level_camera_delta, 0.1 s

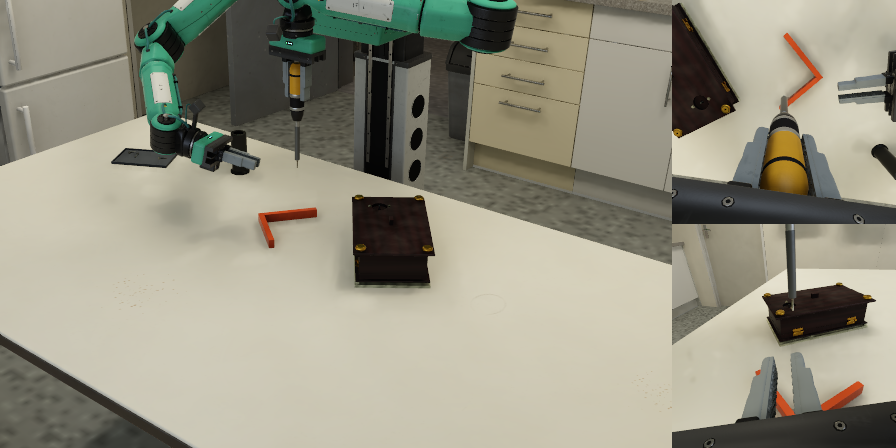R -176 725 1721, 94 20 -29, -27 -12 -96, 14. L -75 550 1677, -1 100 0, -80 -1 60, 30. Base. Camera 860, 0 45 89, 100 -1 0

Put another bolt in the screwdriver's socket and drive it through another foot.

R464507535489495518500 L545505496500500500490 B500500500
